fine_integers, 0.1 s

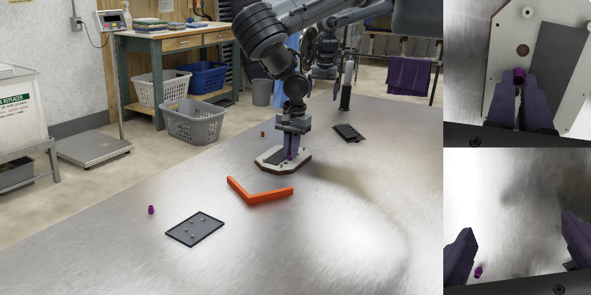R 500 -151 85, 0 0 -100, -85 -52 0, 94. L 244 295 37, 0 -1 -100, 95 31 -1, 12. Base. Camera -501 1130 513, 73 -56 -39, -61 -80 0
50005,-15088,8471,-27421,15323,-48,9400,24362,29469,3724,18479,25384,-132,1171,0,0,0

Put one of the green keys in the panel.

50023,-15067,8493,-27418,15321,-34,9400,24404,29354,3642,18480,25383,-124,10,0,0,0
